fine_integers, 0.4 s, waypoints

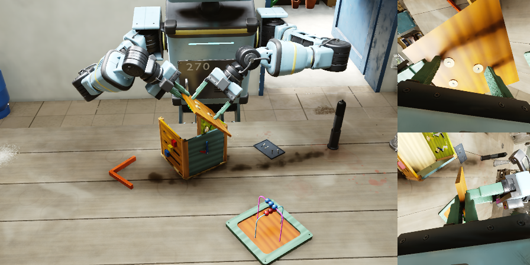R 438 -101 389, -23 67 -70, -24 66 71, 7. L 455 -31 354, 24 -66 -71, 45 72 -52, 87. Base. Camera 1605 -61 1049, -82 0 -57, 2 100 -2
43834,-10061,38936,4754,-27485,-11485,666,45453,-3107,35360,5009,25382,-9143,8728,0,0,0

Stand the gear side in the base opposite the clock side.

43820,-10064,39040,4703,-27441,-11413,0,45298,-2802,35788,4920,25385,-9201,8709,0,33,0
